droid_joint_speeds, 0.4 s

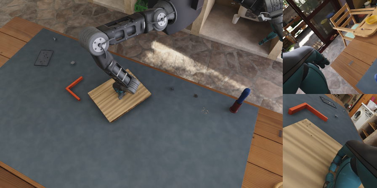R joints 31 106 -106 128 -108 58 26, -15 -477 30, -4 1 -100, -100 3 4, 0, tips 19 38 106, 19 57 107, 7 45 63, -10 43 56. L joints 67 23 -46 114 41 -114 57, 517 73 416, 0 0 -100, -100 0 0, 96, tips 15 12 123, 21 -106 124, 4 -106 125, -13 -107 122. Torso joints 382. Base. Camera 613 -894 1172, -39 38 -84, 70 72 0

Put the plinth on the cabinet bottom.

[-0.01, -0.06, -0.01, -0.04, -0.01, -0.02, 0.03, 1.00, 0.000, 0.000, 0.000, 0.000, 0.000, 0.000, 0.000, 0.000, 0.000, 0.000, 0.000, 0.000, 0.00, 0.00, 0.00, 0.00, 0.00, 0.00, 0.00, 0.00, 0.000, 0.000, 0.000, 0.000, 0.000, 0.000, 0.000, 0.000, 0.000, 0.000, 0.000, 0.000, 0.000, 0.000, 0.000, 0.000]
